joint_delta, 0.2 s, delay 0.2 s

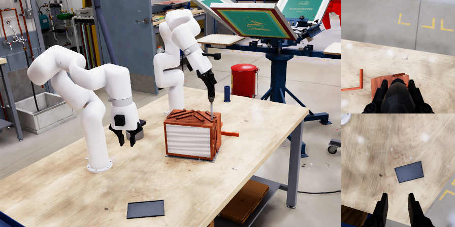R joints 34 -33 -43 128 -22 79 -112, 400 -451 290, 0 0 -100, 92 40 0, 34. L joints 34 -4 11 103 -26 65 -118, 493 20 398, 50 8 -86, 16 -99 0, 34. Camera 1299 -1315 907, -57 73 -39, 80 59 -7

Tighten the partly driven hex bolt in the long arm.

L500500500503501497500466
